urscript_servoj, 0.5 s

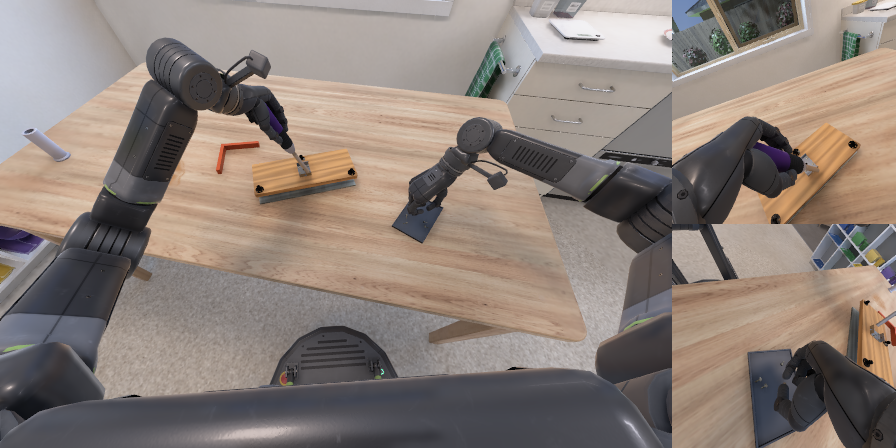R joints 80 55 -87 88 107 -75 -72, 457 -273 45, -1 -21 -98, -21 96 -20, 1, tips 17 36 106, 18 59 108, 7 44 74, -10 40 66, -21 39 60. L joints 63 27 -37 99 48 -85 44, 579 97 221, 2 -33 -94, -99 11 -6, 23, tips 15 -26 124, 23 -62 125, 6 -65 125, -10 -43 56, -22 -42 51. Torso joints 243. Base. Head -3 53. Camera 109 -5 556, 53 -3 -85, -6 -100 0
servoj([1.4010, 0.9517, -1.5177, 1.5383, 1.8625, -1.3077, -1.2571]) # right
rq_move(253) # right
set_thumb([0.017, 0.036, 0.106]) # right
set_index([0.018, 0.059, 0.108]) # right
set_middle([0.007, 0.044, 0.074]) # right
set_ring([-0.010, 0.040, 0.066]) # right
set_little([-0.021, 0.039, 0.060]) # right
servoj([1.1065, 0.4740, -0.6376, 1.7332, 0.8342, -1.4833, 0.7745]) # left
rq_move(195) # left
set_thumb([0.015, -0.026, 0.124]) # left
set_index([0.023, -0.062, 0.125]) # left
set_middle([0.006, -0.065, 0.125]) # left
set_ring([-0.010, -0.043, 0.056]) # left
set_little([-0.022, -0.042, 0.051]) # left
set_torso([0.243])
set_base([0.000, 0.000, 0.0000])
set_head([-0.0590, 0.9224])

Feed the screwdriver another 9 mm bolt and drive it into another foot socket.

servoj([1.4460, 0.7202, -1.5813, 1.3497, 1.9022, -1.6376, -1.6928]) # right
set_thumb([0.017, 0.035, 0.106]) # right
set_middle([0.006, 0.044, 0.074]) # right
servoj([1.1147, 0.4742, -0.6348, 1.7375, 0.8379, -1.4917, 0.7771]) # left
rq_move(235) # left
set_thumb([0.015, -0.048, 0.117]) # left
set_index([0.022, -0.052, 0.121]) # left
set_middle([0.006, -0.053, 0.120]) # left
set_little([-0.021, -0.041, 0.051]) # left
set_torso([0.240])
set_base([0.000, 0.000, -0.0002])
